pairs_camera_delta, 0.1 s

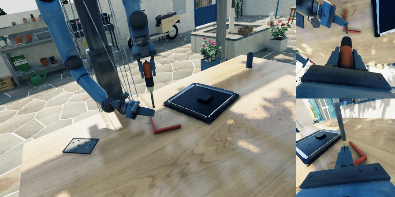R 20 71 906, 98 16 -12, -19 50 -84, 2. L 1 -104 791, 19 96 20, 98 -20 1, 39. Base. Camera 1342, -16 -86 -49

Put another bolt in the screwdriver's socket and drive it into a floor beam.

R: position x=+0 y=+0 z=+0 grip=+2 | L: position x=-1 y=+0 z=+2 grip=-10 | base forward=+0 left=+0 turn_left=+0.0
